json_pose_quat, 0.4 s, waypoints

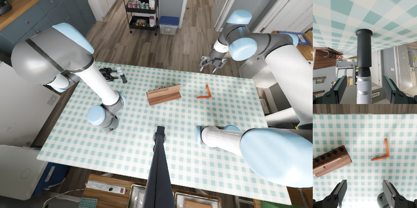R 431 -246 331, 1 1 -100, 0 -100 -1, 71. L 466 453 121, 45 -82 -34, 88 48 0, 71. Camera -100 9 842, 42 6 -91, 15 -99 0
{"right": {"position": [0.431, -0.246, 0.331], "rotation": [0.004, -1.000, -0.001, -0.003], "gripper": 0.071}, "left": {"position": [0.466, 0.453, 0.121], "rotation": [0.495, 0.419, 0.704, -0.291], "gripper": 0.071}}

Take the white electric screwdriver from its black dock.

{"left": {"position": [0.483, 0.419, 0.122], "rotation": [0.495, 0.418, 0.705, -0.290]}}
